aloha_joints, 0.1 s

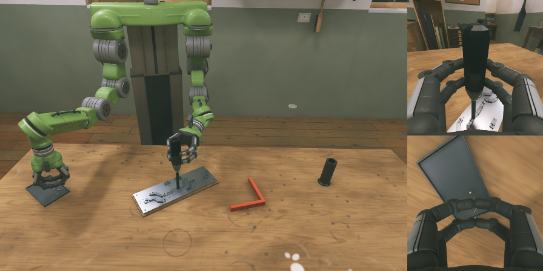R joints 28 3 63 46 52 -144 -77, 496 -439 42, -2 -8 -100, -26 96 -7, 0, tips 18 -7 130, 18 5 130, -18 7 131, -18 -7 131. L joints -8 -41 70 75 64 -40 48, 593 10 175, 81 -57 -11, -57 -82 0, 27, tips 18 21 146, 18 -22 146, -18 -22 145, -18 21 146. Torso joints 588. Base. Camera 1292 -64 717, -81 20 -55, 23 97 1
[-0.138, -0.709, 1.230, 1.312, 1.120, -0.690, 0.845, 0.21, 0.018, 0.021, 0.146, 0.018, -0.022, 0.146, -0.018, -0.022, 0.145, -0.018, 0.021, 0.146, 0.483, 0.058, 1.097, 0.805, 0.914, -2.521, -1.351, 0.00, 0.018, -0.007, 0.130, 0.018, 0.005, 0.130, -0.018, 0.007, 0.131, -0.018, -0.007, 0.131, 0.588, 0.000, 0.000, 0.000]

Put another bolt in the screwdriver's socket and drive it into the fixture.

[-0.137, -0.704, 1.225, 1.306, 1.121, -0.691, 0.842, 0.09, 0.018, -0.009, 0.132, 0.017, 0.021, 0.121, -0.019, 0.021, 0.120, -0.019, -0.020, 0.123, 0.470, 0.035, 1.146, 0.764, 0.914, -2.500, -1.181, 0.00, 0.018, -0.006, 0.129, 0.018, 0.003, 0.129, -0.018, 0.003, 0.129, -0.018, -0.004, 0.129, 0.588, 0.000, 0.000, 0.000]
